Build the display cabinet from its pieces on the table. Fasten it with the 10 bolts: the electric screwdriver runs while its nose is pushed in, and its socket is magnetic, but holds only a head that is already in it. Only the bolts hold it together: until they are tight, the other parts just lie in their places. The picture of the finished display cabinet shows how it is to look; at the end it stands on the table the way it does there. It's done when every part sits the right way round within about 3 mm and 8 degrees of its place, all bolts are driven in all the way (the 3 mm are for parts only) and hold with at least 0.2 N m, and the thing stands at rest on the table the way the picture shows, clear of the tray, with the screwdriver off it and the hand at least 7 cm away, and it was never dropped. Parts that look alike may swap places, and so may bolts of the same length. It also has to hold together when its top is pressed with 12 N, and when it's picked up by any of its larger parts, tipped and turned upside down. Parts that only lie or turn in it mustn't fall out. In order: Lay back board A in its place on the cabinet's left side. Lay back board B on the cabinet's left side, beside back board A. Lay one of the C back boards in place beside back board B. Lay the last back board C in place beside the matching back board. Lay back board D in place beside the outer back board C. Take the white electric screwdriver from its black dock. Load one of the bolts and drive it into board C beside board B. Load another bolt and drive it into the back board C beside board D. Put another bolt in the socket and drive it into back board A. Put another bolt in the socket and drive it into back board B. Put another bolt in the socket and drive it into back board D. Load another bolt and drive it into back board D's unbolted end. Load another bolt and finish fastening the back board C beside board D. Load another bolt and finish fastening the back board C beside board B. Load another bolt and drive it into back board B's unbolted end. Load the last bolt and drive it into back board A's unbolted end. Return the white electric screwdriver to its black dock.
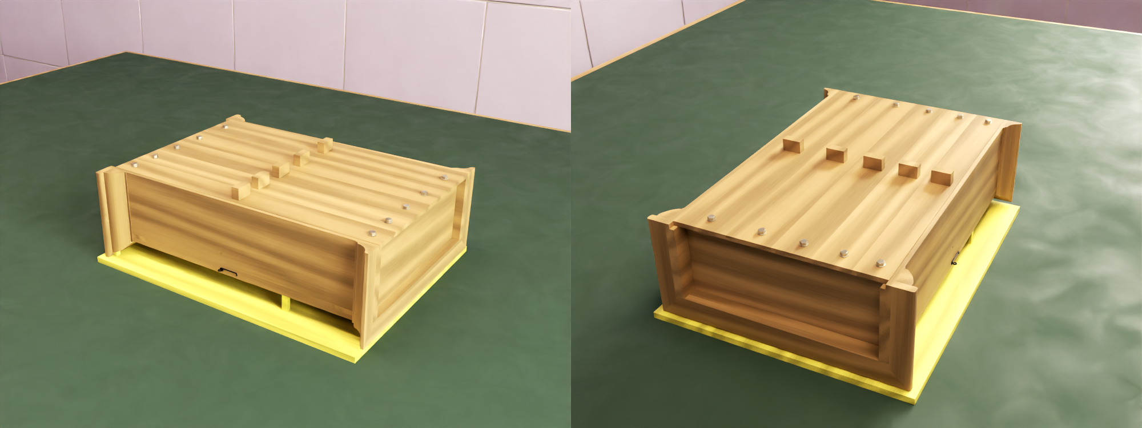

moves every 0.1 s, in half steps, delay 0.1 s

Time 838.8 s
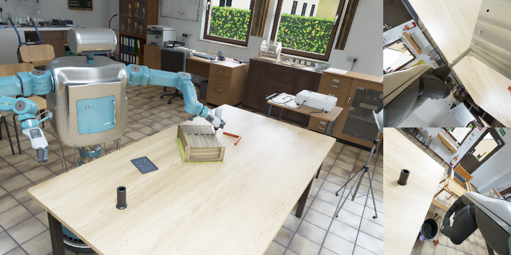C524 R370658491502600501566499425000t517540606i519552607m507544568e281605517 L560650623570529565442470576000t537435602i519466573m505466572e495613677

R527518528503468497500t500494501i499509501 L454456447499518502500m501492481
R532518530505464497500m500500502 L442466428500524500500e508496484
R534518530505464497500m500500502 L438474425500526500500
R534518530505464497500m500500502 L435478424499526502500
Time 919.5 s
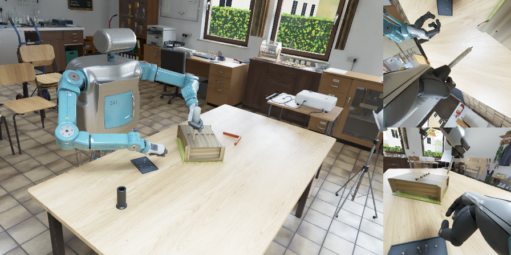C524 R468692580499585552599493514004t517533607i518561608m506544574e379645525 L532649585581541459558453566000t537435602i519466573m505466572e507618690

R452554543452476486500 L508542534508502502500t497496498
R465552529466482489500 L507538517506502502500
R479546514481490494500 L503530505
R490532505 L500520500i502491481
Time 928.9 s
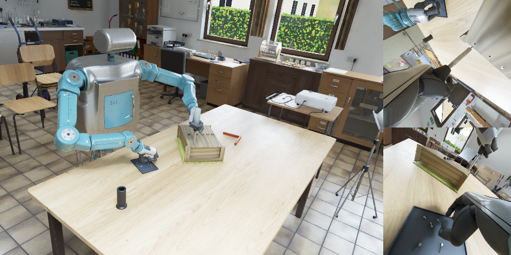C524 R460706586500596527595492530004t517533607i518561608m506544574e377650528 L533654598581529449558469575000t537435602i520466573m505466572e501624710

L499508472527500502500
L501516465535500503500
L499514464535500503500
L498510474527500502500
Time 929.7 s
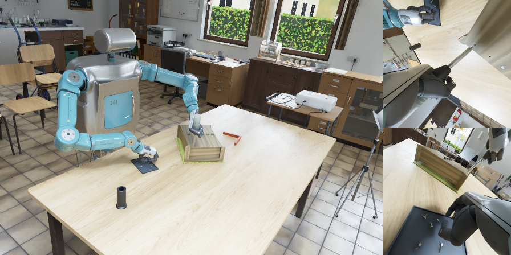C524 R460706586500596527595492530004t517533607i518561608m506544574e377650528 L533659589581543460558449563000t537435602i520466573m505466572e506620693

hold
hold
hold
Lm501491482
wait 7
Li501490482
hold
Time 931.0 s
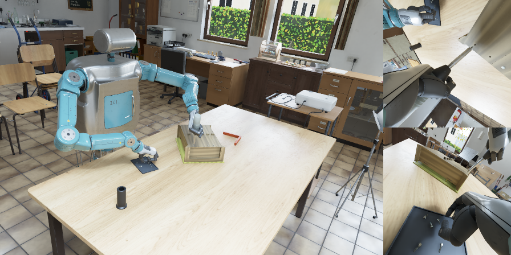C524 R460706586500596527595492530004t517533607i518561608m506544574e377650528 L533659589581543460559449563000t537435602i519466573m505466572e506620693

hold
hold
hold
hold
Li502491482
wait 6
Lm502492482
Li503491482
hold
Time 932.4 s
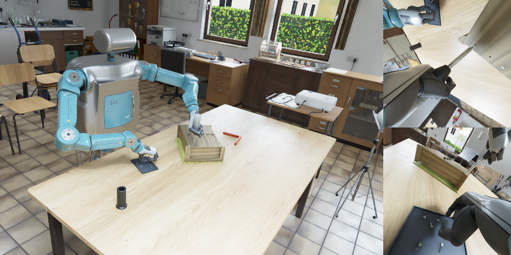C524 R460706586500596527595492530004t517533607i518561608m506544574e377650528 L533659589581543460559449563000t536435602i519466573m506466572e506620693

hold
hold
hold
Lm501491482
hold
hold
hold
Li502491482m500492482
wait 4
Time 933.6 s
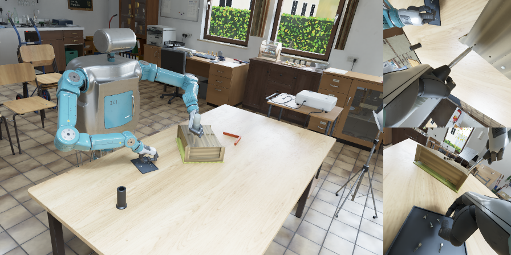C524 R460706586500596527595492530004t517533607i518561608m506544574e377650528 L533659589581543460559449563000t537435602i520466573m505466572e506620693

L497500501
L496504505
L498506508
L500506506
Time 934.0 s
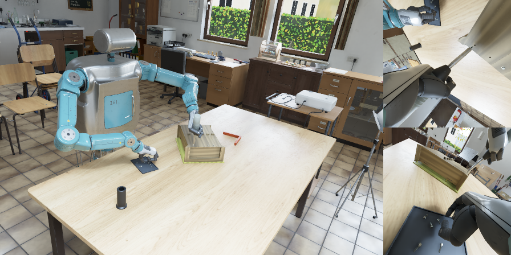C524 R460706586500596527595492530004t517533607i518561608m506544574e377650528 L532659590581543460559449563000t537435602i520466573m505466572e506620694

L499504504
L499502502t498495498
L500502500
L500504500
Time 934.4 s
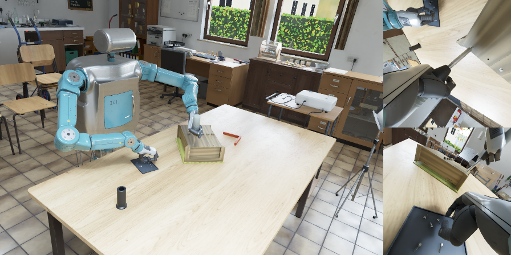C524 R460706586500596527595492530004t517533607i518561608m506544574e377650528 L532660591581543460559449563000t537435602i520466573m505466572e506621694

L500498500
hold
hold
hold
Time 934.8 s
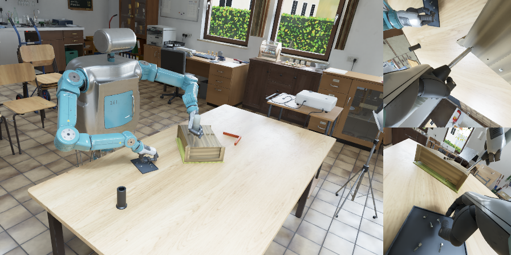C524 R460706586500596527595492530004t517533607i518561608m506544574e377650528 L532660591581543460559449563000t537435602i520466573m505466572e506621694

Lm501491482
Lt497495496i501490482
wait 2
L498498506496500501500
L499496515487500502500t497496498
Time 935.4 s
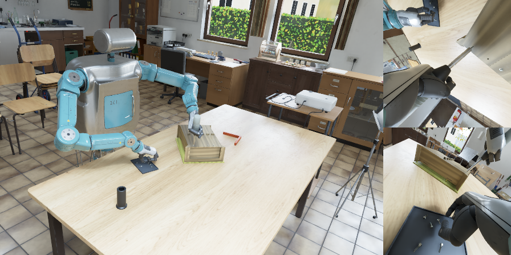C524 R460706586500596527595492530004t517533607i518561608m506544574e377650528 L532660591581543459558450564000t537434601i519466573m505466572e506621695

L501492523479500501500
L501488530472500501500i502491482
L500488532471500499500
L499492529473500499500
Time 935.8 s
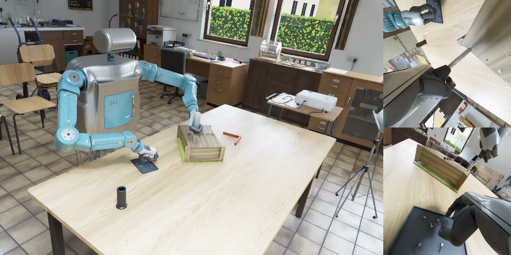C524 R460706586500596527595491530004t517533607i518561608m506544574e377650528 L533658596581534452558464573000t536434601i519466573m505466572e503624707

L499496521481500500500
L499498510t497496499
hold
hold
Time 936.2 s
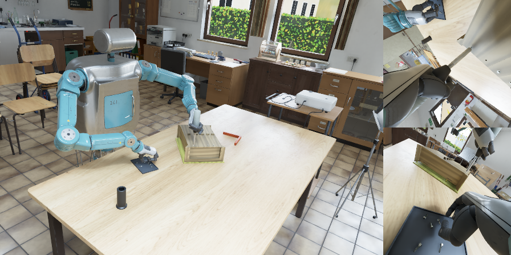C524 R460706586500596527595492530004t517533607i518561608m506544574e377650528 L533657599581529449558470576000t536435602i519466573m505466572e500626711

hold
Lm502492482
Li503491482
hold
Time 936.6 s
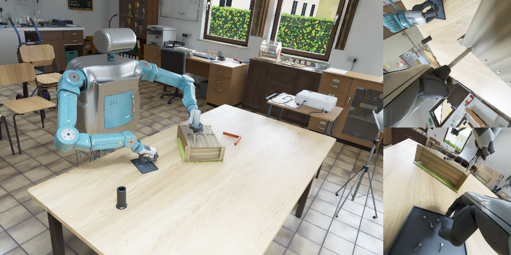C524 R460706586500596527595492530004t517533607i518561608m506544574e377650528 L533657599581529450558470576000t536435602i519466573m506466572e500626711

hold
Lt497496497
hold
Lt498496497m501491482
hold
L498502499
L498508499
L498510499i502491482
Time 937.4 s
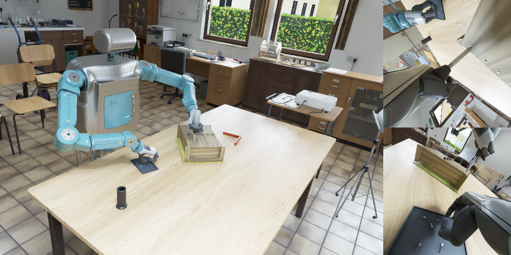C524 R460706586500596527595492530004t517533607i518561608m506544574e377650528 L533658599581529449558470576000t537435601i520466573m506466572e500626711

L497512501m500492482
L499512502
L499512502
hold
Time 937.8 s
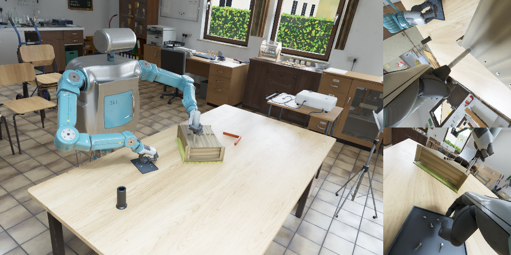C524 R460706586500596527595491530004t517533607i518561608m506544574e377650528 L533659599581530449558470576000t537435601i520466573m505466571e500626711

hold
hold
L499510502
hold
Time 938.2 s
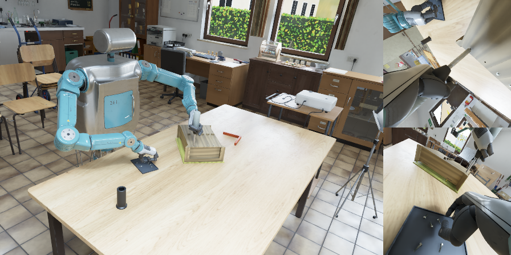C524 R460706586500596527595491530004t517533607i518561608m506544574e377650528 L533659599581530449558470575000t537435601i520466573m505466571e500626711

L499510502i501490482
hold
hold
Lt497496499
